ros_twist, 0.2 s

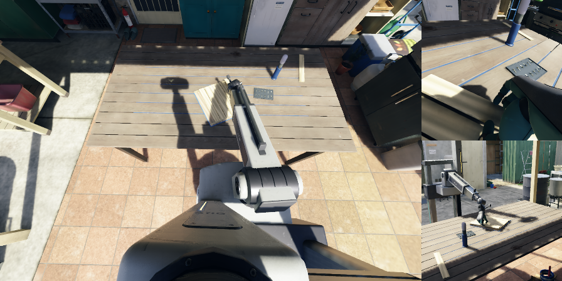R 729 15 26, 27 28 -92, 42 -89 -15, 12, tips 16 26 104, 17 73 105, 7 32 70, -8 28 65, -17 31 57. Base. Camera 10 173 884, 36 1 -93, 3 -100 0

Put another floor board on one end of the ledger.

twist: {linear: {x: -0.001, y: -0.002, z: -0.013}, angular: {x: 0.00, y: 0.00, z: 0.00}}
gripper: {position: 0.000}
thumb: {thumb_x: 0.000, thumb_y: 0.000, thumb_z: 0.000}
index: {index_x: 0.000, index_y: 0.000, index_z: 0.000}
middle: {middle_x: 0.000, middle_y: 0.000, middle_z: 0.000}
ring: {ring_x: 0.000, ring_y: 0.000, ring_z: 0.000}
little: {little_x: 0.000, little_y: 0.000, little_z: 0.000}
cmd_vel: {linear: {x: 0.000, y: 0.000}, angular: {z: 0.00}}
